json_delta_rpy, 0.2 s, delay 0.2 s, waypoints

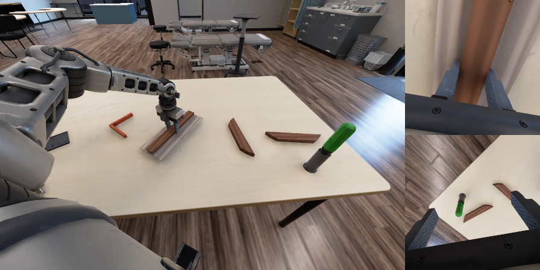R 389 -108 529, 0 0 -100, 0 100 0, 110. L 512 374 40, 0 1 -100, -10 -100 -1, 37. Base. Head 25 45. Camera 114 34 504, 64 30 -71, 42 -91 0

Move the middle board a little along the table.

{"right": {"position": {"x": -0.4, "y": 0.1, "z": 0.3}, "rotation": {"roll": 0.1, "pitch": -0.1, "yaw": -0.6}}, "left": {"position": {"x": -43.9, "y": -43.9, "z": 16.8}, "rotation": {"roll": -0.1, "pitch": 0.2, "yaw": -6.0}, "grip": 0.24}, "base": {"forward": -0.1, "left": 0.0, "turn_left": 0.0}, "head": {"pan": -0.1, "tilt": 0.0}}
